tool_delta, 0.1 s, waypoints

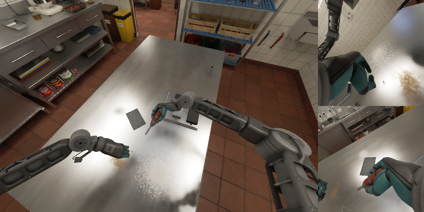R -19 571 261, -50 64 -59, -49 35 80, 27, tips 15 26 124, 23 68 125, 5 68 126, -11 43 56. L -189 617 91, 18 97 18, -93 11 36, 2, tips 18 -34 106, 18 -59 108, 6 -43 75, -10 -40 66. Base. Head 1 58. Camera 1478, 0 85 52, 100 0 0

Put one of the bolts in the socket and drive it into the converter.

R514487491488479506485t504531488i498484495m500485494 L497503507499507475500t500500500i500500500m500500499r500500500 B500500500 E503501
